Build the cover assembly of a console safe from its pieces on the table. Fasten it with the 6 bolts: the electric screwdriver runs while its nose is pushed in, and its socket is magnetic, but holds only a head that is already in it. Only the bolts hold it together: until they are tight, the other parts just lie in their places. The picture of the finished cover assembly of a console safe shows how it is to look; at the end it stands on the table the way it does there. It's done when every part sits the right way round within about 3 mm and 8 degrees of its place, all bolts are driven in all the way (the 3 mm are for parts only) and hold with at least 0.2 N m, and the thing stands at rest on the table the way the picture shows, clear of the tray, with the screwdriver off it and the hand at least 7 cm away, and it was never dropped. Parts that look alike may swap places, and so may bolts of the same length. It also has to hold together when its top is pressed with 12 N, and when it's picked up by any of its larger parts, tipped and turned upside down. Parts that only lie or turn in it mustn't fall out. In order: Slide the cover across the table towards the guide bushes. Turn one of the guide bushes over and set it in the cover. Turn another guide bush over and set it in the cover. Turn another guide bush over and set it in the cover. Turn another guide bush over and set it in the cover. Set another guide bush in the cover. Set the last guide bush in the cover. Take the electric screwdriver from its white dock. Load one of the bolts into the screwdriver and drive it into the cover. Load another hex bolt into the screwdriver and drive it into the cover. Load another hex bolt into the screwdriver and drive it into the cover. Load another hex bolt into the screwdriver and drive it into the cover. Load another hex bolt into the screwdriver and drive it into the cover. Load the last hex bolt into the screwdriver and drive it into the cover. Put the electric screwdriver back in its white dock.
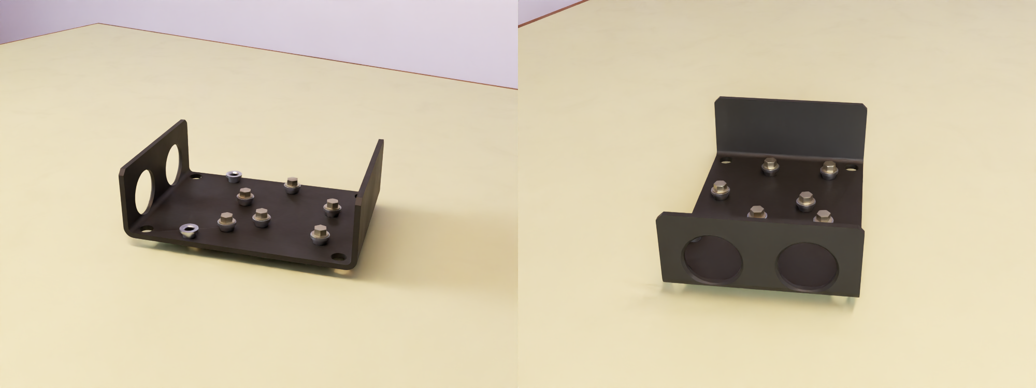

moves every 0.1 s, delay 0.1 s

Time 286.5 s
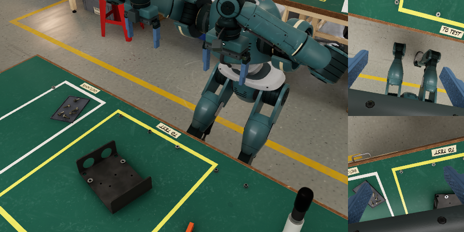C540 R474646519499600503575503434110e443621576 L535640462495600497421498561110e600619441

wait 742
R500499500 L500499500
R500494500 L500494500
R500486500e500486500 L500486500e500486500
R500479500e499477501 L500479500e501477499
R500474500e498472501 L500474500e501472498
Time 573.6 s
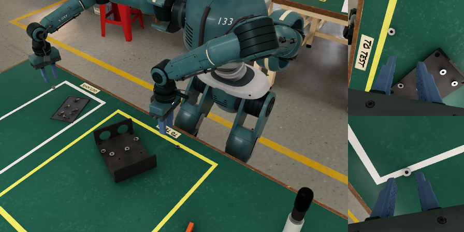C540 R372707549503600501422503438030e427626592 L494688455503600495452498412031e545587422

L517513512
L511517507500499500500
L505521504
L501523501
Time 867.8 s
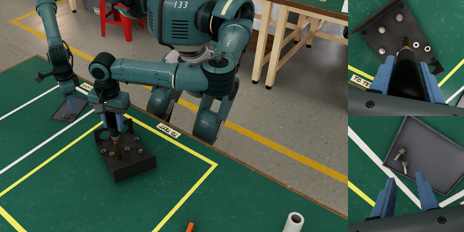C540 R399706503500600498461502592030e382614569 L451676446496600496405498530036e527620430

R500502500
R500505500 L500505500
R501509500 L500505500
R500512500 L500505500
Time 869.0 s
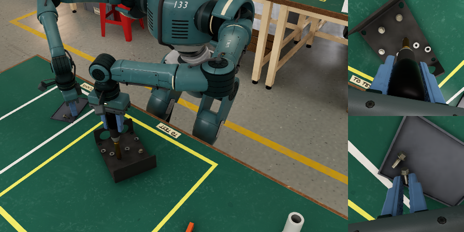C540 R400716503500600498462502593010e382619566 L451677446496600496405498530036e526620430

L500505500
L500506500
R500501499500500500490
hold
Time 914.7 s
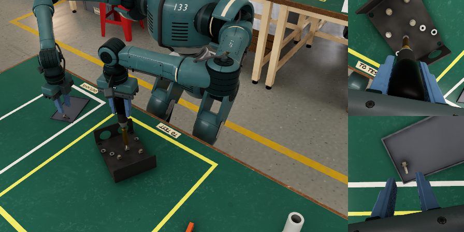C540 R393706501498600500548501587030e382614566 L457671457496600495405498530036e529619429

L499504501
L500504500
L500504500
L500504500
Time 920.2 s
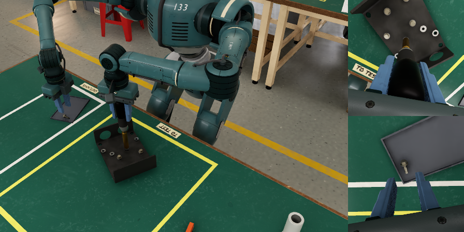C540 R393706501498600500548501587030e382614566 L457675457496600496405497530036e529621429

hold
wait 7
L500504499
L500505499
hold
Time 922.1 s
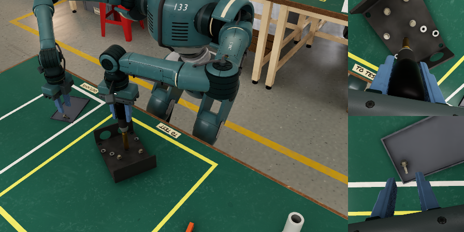C540 R393706501498600500548501588030e382614566 L457676457496600496405498530036e529621429

R501506499
R501510499 L501505499
R500514499 L501505499
R500516499
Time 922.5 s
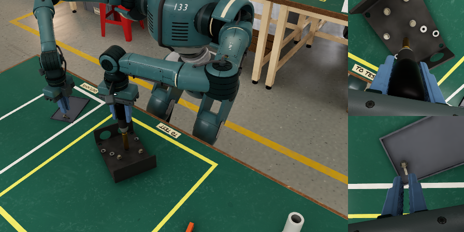C540 R394710501498600500548501587010e382616565 L457676457496600496405497530036e529622429

R500516499 L500505499
R500514500 L500506499
R500510500
R500507501500500501500
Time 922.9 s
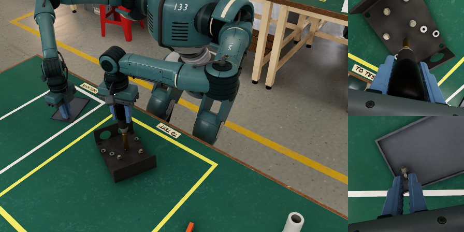C540 R394715501498600500548501587010e382619563 L456677457496600496405498530036e529622429

R500505501 L501505499
R501503502
R501502502 L500506499
R501501501501500501500e500505502
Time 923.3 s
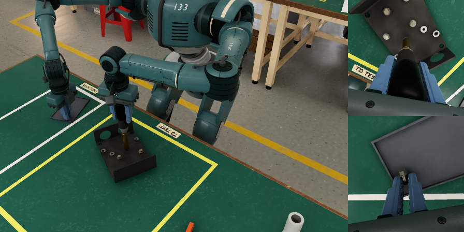C540 R394717501498600500548502587010e382620563 L457677457496600496405498530036e529622429

R500501501501500503500
R499500501502500506500
R498501501504500508500
R499503500505500508500 L501505499
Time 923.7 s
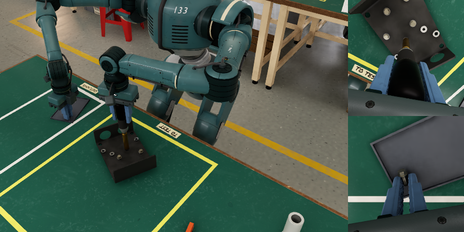C540 R393717502489599503548503588010e383620561 L457677457496600496405498530036e529623429

R499503501504500508500
R499501501503500506500e501503492
R499502501503500504500 L500506499
Re500505498
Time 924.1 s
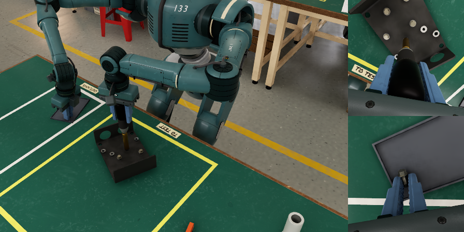C540 R393717503480598508548503588010e384620556 L457677457496600496405497530036e529622429

R500502500500500501490
hold
hold
hold
hold
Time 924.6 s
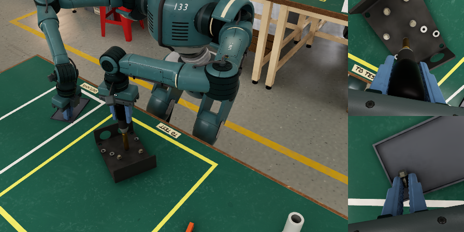C540 R393717503479597508548503588010e383621557 L457677457496600496405498530036e529622429

hold
R500502500
hold
hold
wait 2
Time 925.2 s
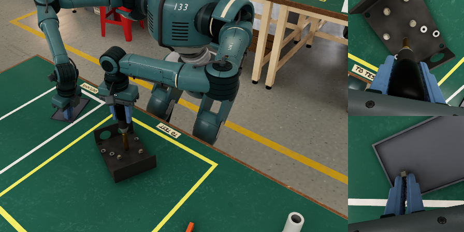C540 R393717503479597508548503588005e383621557 L457677457496600496405497531036e529622429

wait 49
R500500500
R500496499 L500504499
R501489499500499499500 L500500500
R501483499500498499500 L501494500
R501481498498495498500 L501486500
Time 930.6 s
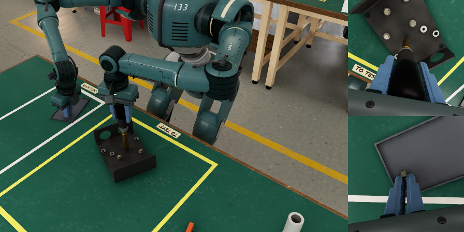C540 R393713502480598507547503588005e383619558 L457676457496600495405498530036e529621429

R503481496496489495500 L500476500
R506484495494482493500 L499469501
R509490494491476491500 L498467501
R511493492488472490500 L494467504
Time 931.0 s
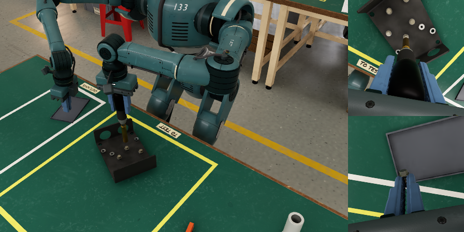C540 R396706499490599495523508597005e382618567 L456664457496600495405498530036e528616430

R511494491486469490500 L489468510
R511495491484468491500 L482472516
R512496491483469493500 L476477519
R512495490481470495500 L470480523
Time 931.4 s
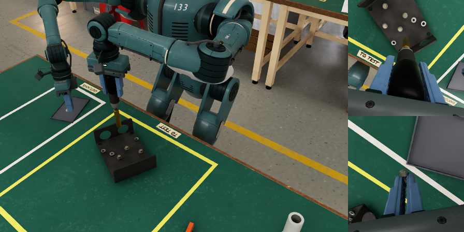C540 R402704493511595472480530593005e381621578 L449652463496600495405498531036e519609434

R513494490480470497500 L467482526
R512493491478470499500 L466484527
R512494492476471500500 L466486527
R512493492475473501500 L468486525
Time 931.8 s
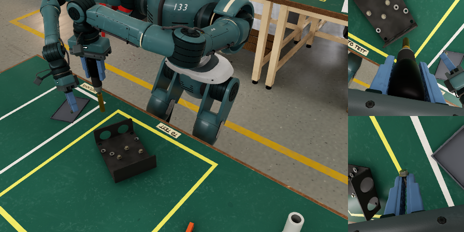C540 R409700487531582452446557562005e382626586 L434645474497600495405498530036e503605444

R511493492474475502500 L471486522
R511493493472476504500 L476487518
R512492493471477505500 L481491514
R512492493470479507500 L488495510
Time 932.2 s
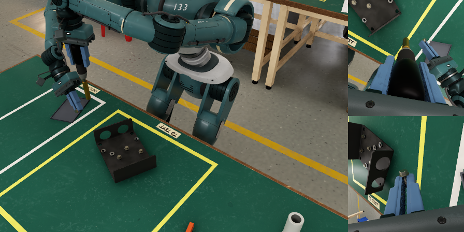C540 R416695483548561437429569512005e384633592 L423640483497600495405498530036e493601455

R511491494469481508500 L495498504
R510491493468483508500 L499500501
R510491492467485508500 L500501499
R510491492466487509500 L500501499
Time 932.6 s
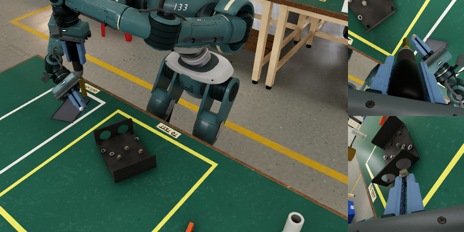C540 R421689480560534428425555463005e387644595 L422640484496600495405498530036e492601456

R511491494466490510500e509529500 L500500499
R510492495467492510500 L500500499
R509492496471494509500
R507494497477496506500
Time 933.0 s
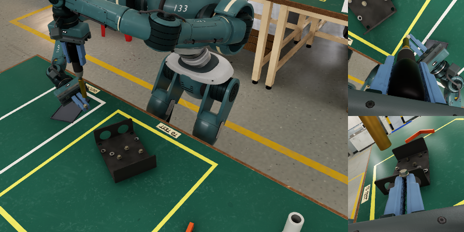C540 R426684479567508426426519435005e392657594 L422640483496600495405498530036e492602456

R505496498484498504500
R503498498491499503500
hold
R500500500499500500500
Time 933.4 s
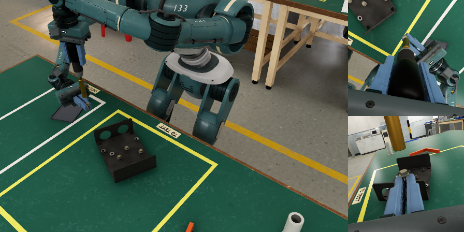C540 R428683479568499427427505432005e394661593 L422640483496600495405498530036e492602456

hold
hold
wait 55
L501500500
L501502500
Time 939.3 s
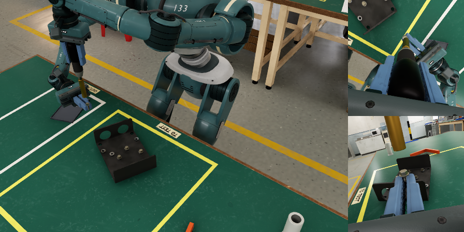C540 R428683479568498427427505432005e394662593 L422641483496600495405498530036e492602456

L501506499
L501510499
L502511500
L502511501
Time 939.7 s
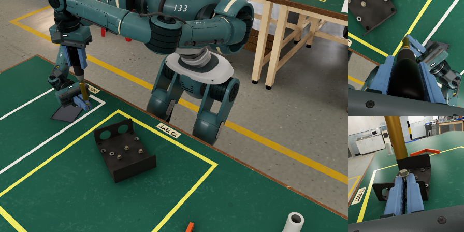C540 R428683479568498427427505432005e394662593 L423645483496600495405498531036e493604454

L501508501
L500505501
L500504500
L500504501
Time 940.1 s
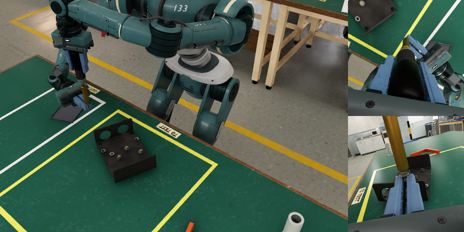C540 R428683479568498427427505432005e394662593 L423648483496600495405498531036e493606454

L500504501
L500505501
L500505500
L500505500
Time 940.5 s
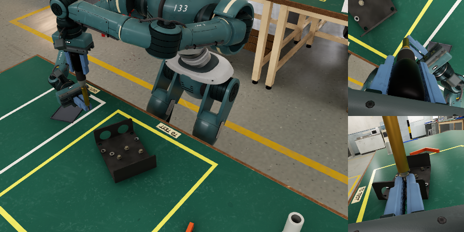C540 R427683479568499427427506432005e394661594 L423649483496600495405498530036e493606454

hold
hold
hold
L501503499
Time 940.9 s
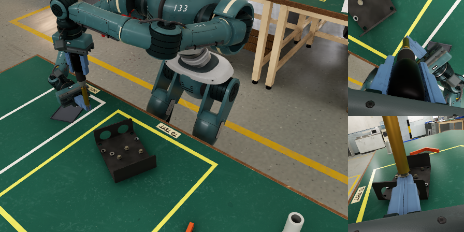C540 R428683479568499427427505432001e394661593 L422649484496600496405497530036e493607453

L501502499
L501500500
L501498500
L501498500
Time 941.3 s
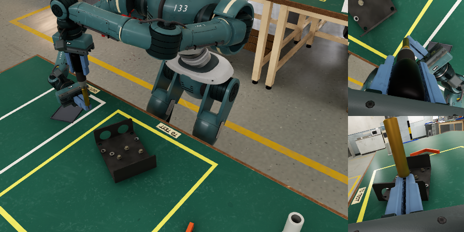C540 R428683479568499427427505432004e394661593 L423649483496600495405498531036e493607453

L501498500
hold
hold
hold
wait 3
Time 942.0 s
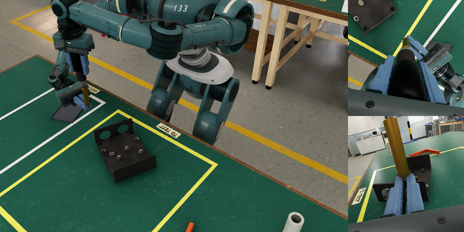C540 R428682479568498427427505432005e394662593 L423649483496600495405497530036e493607453

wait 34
R500501500500500500519
hold
hold
hold
hold
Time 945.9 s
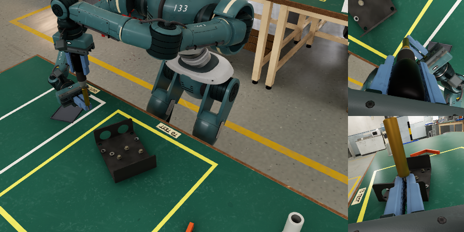C540 R428683479568498427427505432009e394662593 L423649483496600495405497530036e493606453

hold
hold
hold
L500498500
L500495500
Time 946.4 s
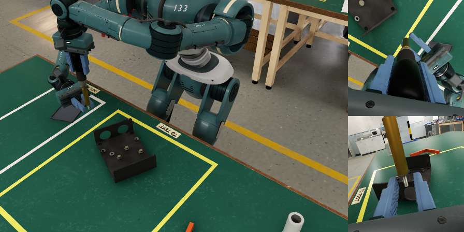C540 R428683479568498427427505432024e394662593 L423649483496600495405498530036e493606453

L500491500
L502488498
R500499501501500501500 L505487494
R500499502503500502500 L510488486
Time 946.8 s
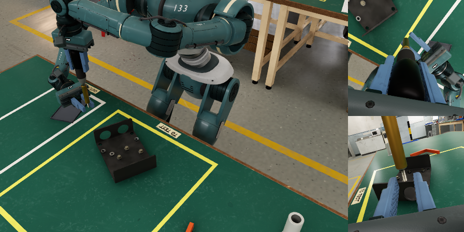C540 R428683479568498427427505432024e394661594 L424645483496600495405498531036e494604453

R499499503506500504500 L515493479
R498497505511500506500 L521501470
R498495507516500509500 L524506464
R498494509520501511500 L524507461
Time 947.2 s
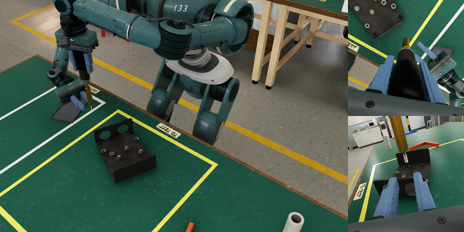C540 R427682480568513428426509433024e390652596 L431644472496600495405498531036e503605444

R496493510522502512500 L523507462
R495492512523502513500 L522510465
R494491513523502513500 L519514470
R494491513523503514500 L514520477
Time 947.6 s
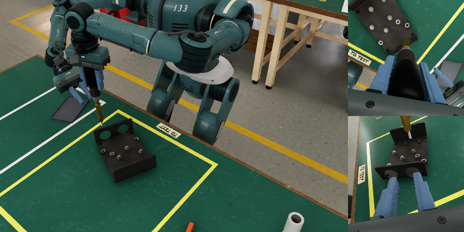C540 R426681485560548436423515439024e386637597 L441649456496600495405497530036e515609436

R493491512523504514500 L509525486
R493491512523505514500 L505528494
R493491513523505515500e494481481 L503527499
R492491513523505516500 L502522500
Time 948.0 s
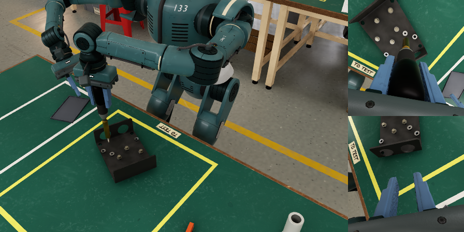C540 R422679490543578454415517449024e383628591 L444660451496600495405498531036e519615433

R491490513522505516500 L501516499
R492489514521506515500 L501511499
R493488514520506515500 L500505500
R495489512518505514500 L500502500
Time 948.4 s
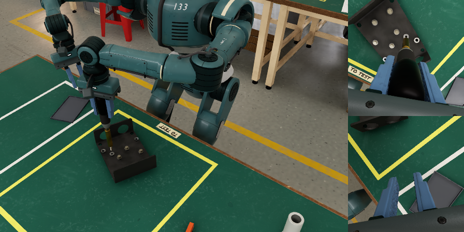C540 R417676497519596480408510462024e382622580 L445667451496600495405498531036e519618432

R496491509515504511500e500485474 L500501499
R497494507511502508500
R498496505506501505500
L500498501
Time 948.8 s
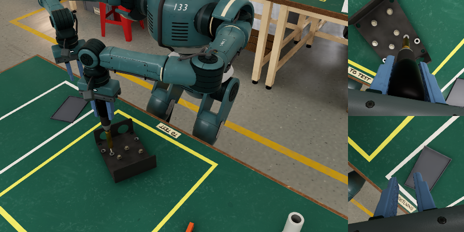C540 R415673501503600499405502467024e382617572 L445668450496600495405498530036e519618432

hold
R501500500501500500500
hold
hold
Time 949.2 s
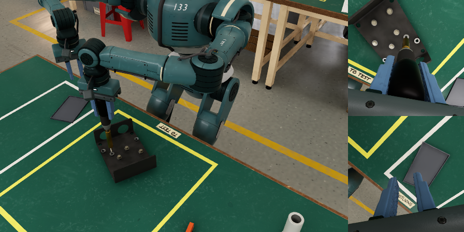C540 R415673501502600500405502468024e382617571 L445668450496600495405498530036e519618432

hold
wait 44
L500500500
hold
L500501500
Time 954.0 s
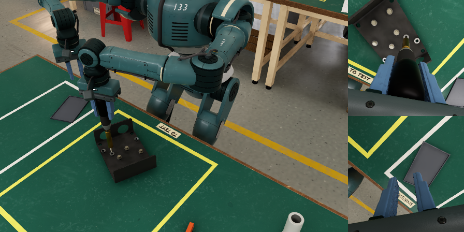C540 R415673501502600500405502468024e382617571 L445668450496600495405498530036e519618432

L500502500
L500504500
L500504500
L500504500
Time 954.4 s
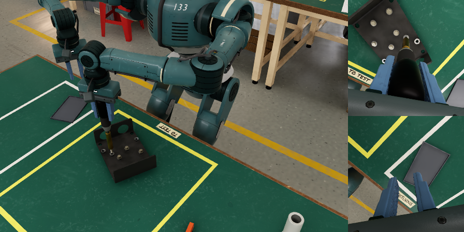C540 R415673501502600500405502468024e382617571 L445670450496600495405498530036e519619432

L500504500
L500504500
L500504501
L500504501
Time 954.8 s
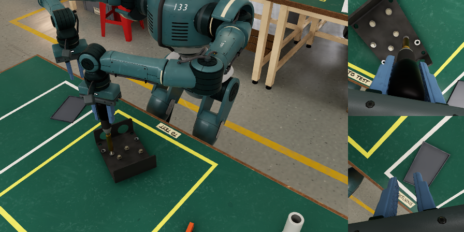C540 R415673501502600500405502468024e382617571 L445672450496600495405498530036e519620432

L500504500
L500504500
L500503501
L500503501
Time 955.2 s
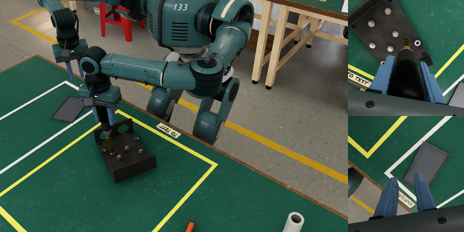C540 R415673501502600500405502468024e382617571 L445674451496600495405498530036e519621432

L501503500
L501504499
L501505499
L500505499
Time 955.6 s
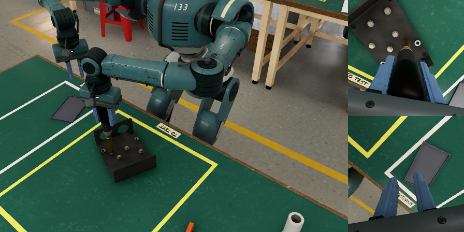C540 R415673501502600500405502468024e382617571 L445675451496600496405497531036e520622432

hold
hold
hold
hold
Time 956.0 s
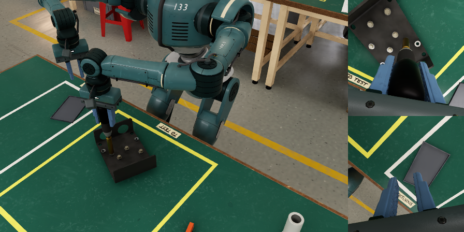C540 R415673501502600500405502468024e382617571 L445675450496600495405497530036e520622432

hold
hold
L501504500
L501505500
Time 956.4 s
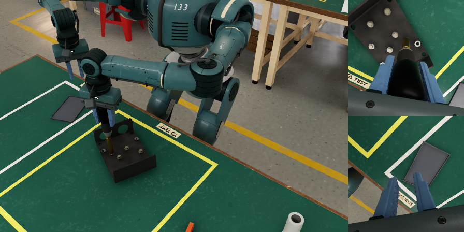C540 R415673501502600500405502468024e382617571 L445675450496600495405497530036e520622432

hold
L500505500
L500506500
hold
